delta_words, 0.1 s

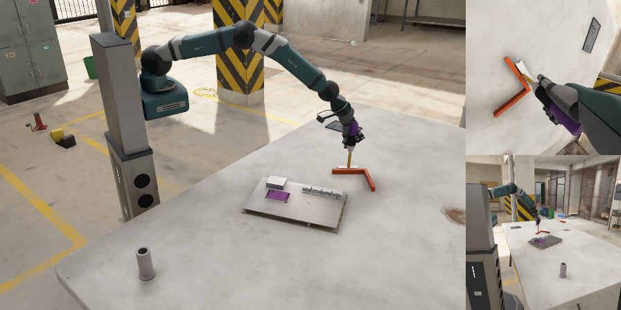R 453 672 1287, 50 54 -67, 35 58 73, 0, tips 71 93 77, 22 45 84, 5 40 72. Base. Camera 815, -2 48 88, 100 4 0

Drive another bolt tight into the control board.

R left 3 near 1 tipaway 0t493503502i500499494m501501493 B500500500
